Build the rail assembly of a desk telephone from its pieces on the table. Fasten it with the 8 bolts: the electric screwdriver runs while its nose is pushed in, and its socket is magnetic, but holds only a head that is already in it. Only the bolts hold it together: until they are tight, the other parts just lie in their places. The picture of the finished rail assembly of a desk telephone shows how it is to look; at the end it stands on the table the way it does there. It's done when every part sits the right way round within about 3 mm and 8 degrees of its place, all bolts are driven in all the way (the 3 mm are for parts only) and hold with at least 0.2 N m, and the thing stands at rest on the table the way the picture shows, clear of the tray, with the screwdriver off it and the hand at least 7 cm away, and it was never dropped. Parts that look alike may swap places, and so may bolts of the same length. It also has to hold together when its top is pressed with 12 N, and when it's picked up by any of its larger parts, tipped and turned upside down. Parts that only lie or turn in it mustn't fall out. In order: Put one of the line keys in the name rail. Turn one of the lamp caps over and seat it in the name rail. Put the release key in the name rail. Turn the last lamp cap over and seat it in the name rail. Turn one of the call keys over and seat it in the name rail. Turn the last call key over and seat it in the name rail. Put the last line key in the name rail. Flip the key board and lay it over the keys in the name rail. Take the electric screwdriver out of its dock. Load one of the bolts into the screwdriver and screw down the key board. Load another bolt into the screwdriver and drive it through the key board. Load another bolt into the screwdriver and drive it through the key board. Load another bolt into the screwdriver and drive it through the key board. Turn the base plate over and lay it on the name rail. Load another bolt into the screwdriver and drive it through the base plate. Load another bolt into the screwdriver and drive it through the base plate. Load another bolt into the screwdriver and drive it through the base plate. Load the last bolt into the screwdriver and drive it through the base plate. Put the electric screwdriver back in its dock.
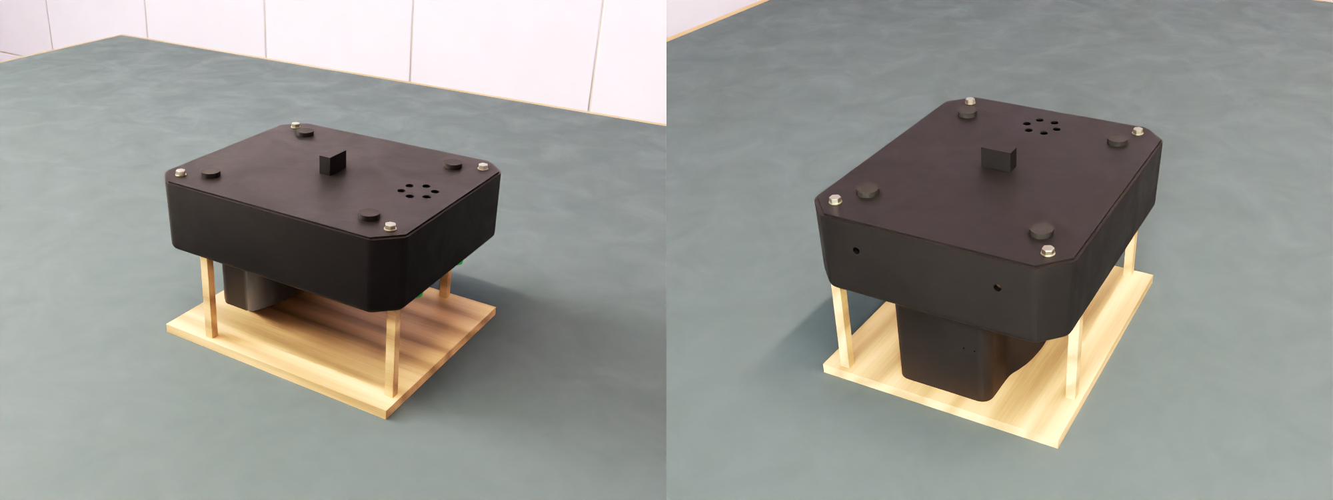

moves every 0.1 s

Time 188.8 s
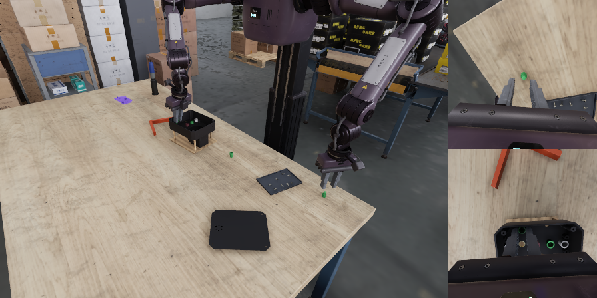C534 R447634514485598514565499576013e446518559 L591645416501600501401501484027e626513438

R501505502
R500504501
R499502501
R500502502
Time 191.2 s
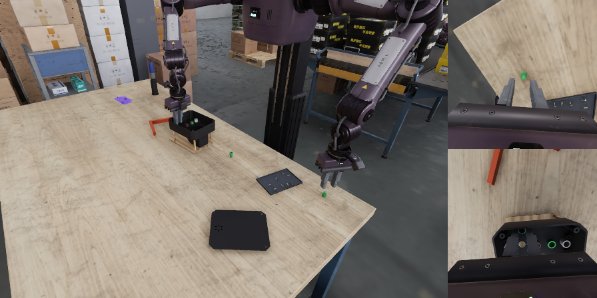C534 R447636514491599509567499575013e444519563 L591645416501600500401501484027e626513438

hold
hold
R500499501
R500498501
R500497501
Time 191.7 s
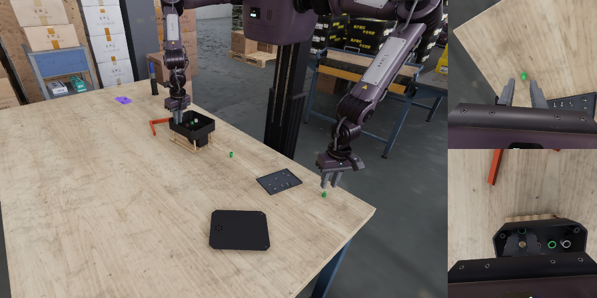C534 R447636514491599509567500574013e444518563 L591645416501600501401501484027e626513438

R501497502500500501500
R501498502502500503500
R500499502504500505500
R500499502504499505500
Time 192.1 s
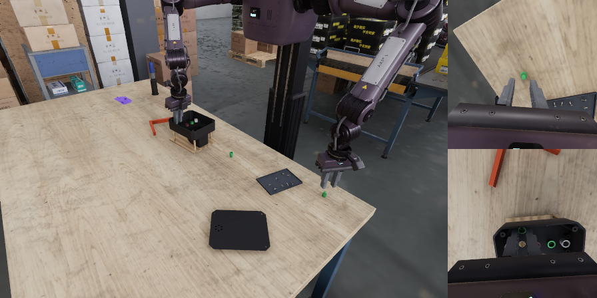C534 R447635514487598512567500574013e445518561 L591645416501600501401501484027e626513438

R500499502503499503500
hold
R500500502
hold
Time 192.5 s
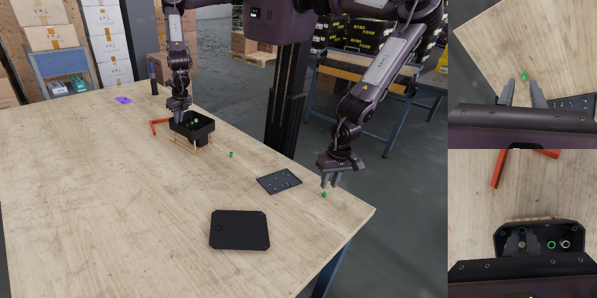C534 R447635514484598514566500575013e446518559 L591645416501600501401501484027e626513438

hold
hold
hold
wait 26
R500500502498501498500
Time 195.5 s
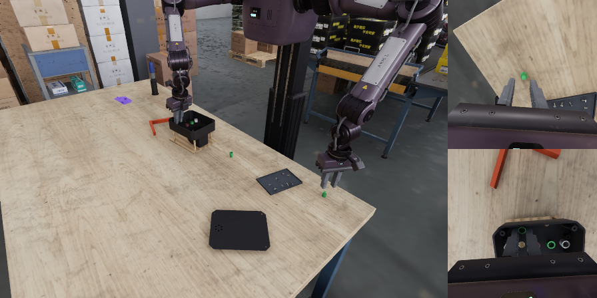C534 R447635514484598514566500575013e446518559 L591645416501600501401501484027e626513438

R500501501495501494500
R500501501495501494500
R500502502497500497500
R501502502499500499500
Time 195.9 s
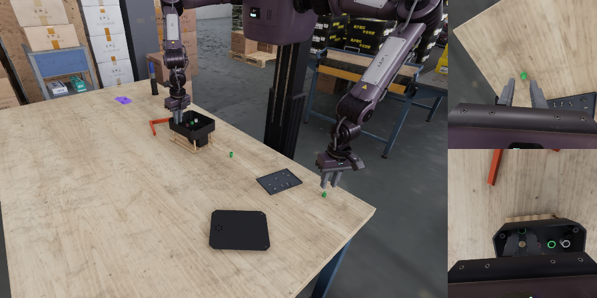C534 R447636514491599508567500574013e444518564 L590645416501600500401501484027e626513438

hold
R501501501
R501501500
R502501500
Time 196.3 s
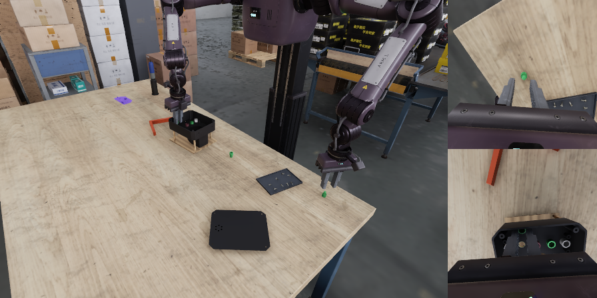C534 R447636514491599509567499574013e444519563 L591645416501600501401501484027e626513438

R503502500
R502501500499500499500
R501501500497500497500
R500500501496500495500
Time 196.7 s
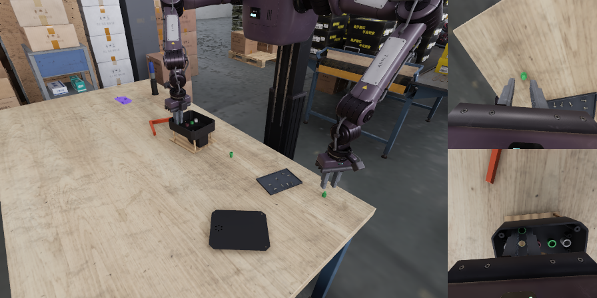C534 R447637513493599507567499574013e444519564 L591645416501600501401501484027e626513438

R500499502495500494500
R500499502494500494500
R499500502494500494500
R499500502495500495500
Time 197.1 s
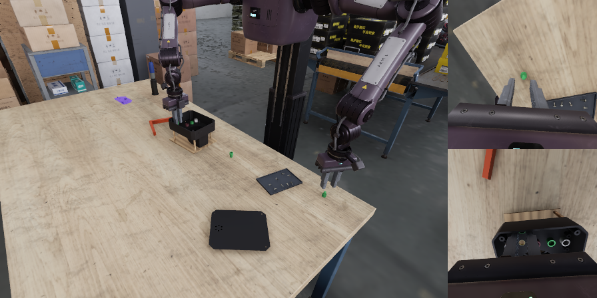C534 R447637514502600499567499574013e442519571 L591645416501600501401501484027e626513438

R499499502496500496500
R500500502497500497500
R500503501
R500504501
